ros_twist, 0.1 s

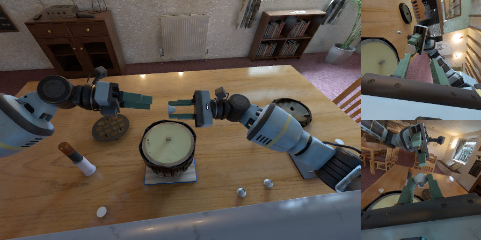R 488 -26 286, 4 100 4, 89 -6 46, 31. L 478 45 333, 0 -96 -26, -50 -23 84, 46. Base. Camera 146 -10 630, 65 -8 -75, -12 -99 0

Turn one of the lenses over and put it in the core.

right_twist: {linear: {x: -0.040, y: 0.068, z: 0.093}, angular: {x: 0.54, y: -0.14, z: 0.11}}
right_gripper: {position: 0.000}
left_twist: {linear: {x: 0.000, y: 0.000, z: 0.000}, angular: {x: 0.00, y: 0.00, z: 0.00}}
left_gripper: {position: 0.046}
cmd_vel: {linear: {x: 0.000, y: 0.000}, angular: {z: 0.00}}
